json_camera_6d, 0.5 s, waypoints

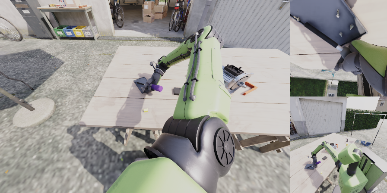R -18 -47 593, -74 44 -51, 10 82 57, 0, tips 10 57 120, 19 43 118, 5 46 75, -9 35 63. Base. Head -48 50. Camera 488, 0 -64 -77
{"arm": {"position": [-0.018, -0.047, 0.593], "rotation": [-0.667, -0.365, 0.649, 0.103, 0.818, 0.565], "gripper": 0.000, "thumb": [0.010, 0.057, 0.120], "index": [0.019, 0.043, 0.118], "middle": [0.005, 0.046, 0.075], "ring": [-0.009, 0.035, 0.063]}, "base": [0.000, 0.000, 0.000], "head": [-0.838, 0.871]}

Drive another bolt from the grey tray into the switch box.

{"arm": {"position": [-0.020, -0.051, 0.607], "rotation": [-0.669, -0.367, 0.647, 0.157, 0.780, 0.605], "gripper": 0.000, "thumb": [0.022, 0.083, 0.105], "index": [0.021, 0.034, 0.113], "middle": [0.006, 0.045, 0.072], "ring": [-0.009, 0.037, 0.061]}, "base": [0.000, 0.000, 0.000], "head": [-0.822, 0.878]}
